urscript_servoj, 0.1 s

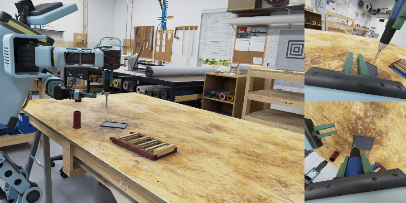R joints 116 32 -79 97 -88 101 4, 512 -143 260, 0 0 -100, 87 -49 0, 32. L joints 89 26 -107 117 -35 -68 -77, 497 -26 154, 87 -49 -7, -49 -87 2, 14. Torso joints 423. Base. Camera -308 -1419 447, 67 72 -19, 74 -67 6
servoj([2.0251, 0.5592, -1.3827, 1.6868, -1.5338, 1.7656, 0.0770]) # right
rq_move(181) # right
servoj([1.5491, 0.4557, -1.8593, 2.0384, -0.6087, -1.1880, -1.3468]) # left
rq_move(223) # left
set_torso([0.423])
set_base([0.000, 0.000, 0.0000])

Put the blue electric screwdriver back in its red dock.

servoj([2.0258, 0.5615, -1.3811, 1.6882, -1.5321, 1.7665, 0.0763]) # right
rq_move(255) # right
servoj([1.5488, 0.4535, -1.8595, 2.0379, -0.6079, -1.1898, -1.3487]) # left
set_base([0.000, 0.011, 0.0000])
